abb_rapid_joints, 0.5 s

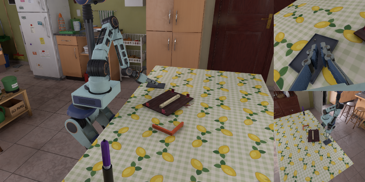R joints -100 47 -26 141 22 -55 22, 278 440 41, 60 62 -50, 72 -69 1, 10. Torso joints 278. Base. Camera 677 -1083 726, -31 85 -43, 94 33 -3
MoveAbsJ [-99.8,47.2,-26.3,141.1,22.1,-55.1,22.2], vmax, fine, tool0;
g_MoveTo 10.0;
Set_torso [277.6];
Set_base [0.0,0.0,0.0];

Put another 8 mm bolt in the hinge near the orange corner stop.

MoveAbsJ [-99.0,50.2,-25.0,140.1,22.5,-57.0,23.3], vmax, fine, tool0;
Set_base [0.0,0.1,0.0];
